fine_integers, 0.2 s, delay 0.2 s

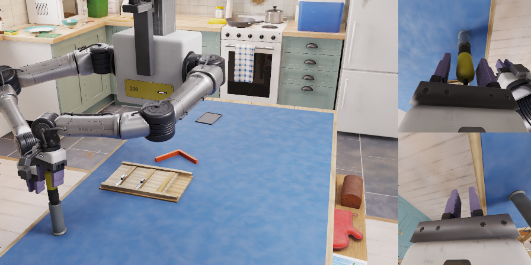R 479 -250 80, 0 0 -100, 0 100 0, 20. L 573 -90 202, 8 -3 -100, -19 -98 1, 54. Base. Camera 1472 769 877, -85 -34 -41, -38 93 0
47944,-24997,7995,-8,-31408,-18,1977,57297,-9000,20179,31065,-3052,1348,5380,0,0,0

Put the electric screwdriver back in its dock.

47958,-25003,7998,-8,-31408,-17,1977,57266,-9091,26435,31070,-3053,1342,5380,0,1,0
